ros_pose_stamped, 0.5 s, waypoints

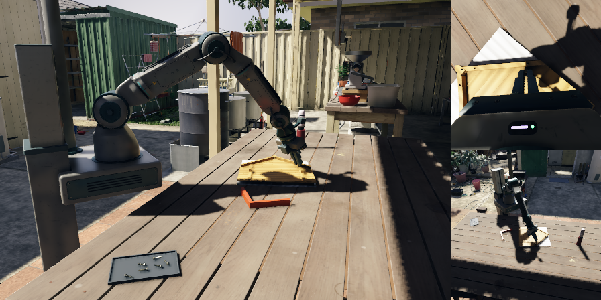R 734 -130 47, 50 8 -86, 16 -99 0, 6. Base. Camera -169 -1167 451, 47 85 -25, 87 -48 -1
pose: {position: {x: 0.7337, y: -0.1303, z: 0.0467}, orientation: {x: -0.962, y: -0.079, z: -0.260, w: 0.020}}
gripper: {position: 0.0062}
base: {forward: 0.0000, left: 0.0000, turn_left: 0.000}

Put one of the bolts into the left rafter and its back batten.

pose: {position: {x: 0.7338, y: -0.1302, z: 0.0424}, orientation: {x: -0.962, y: -0.079, z: -0.260, w: 0.020}}
gripper: {position: 0.0003}
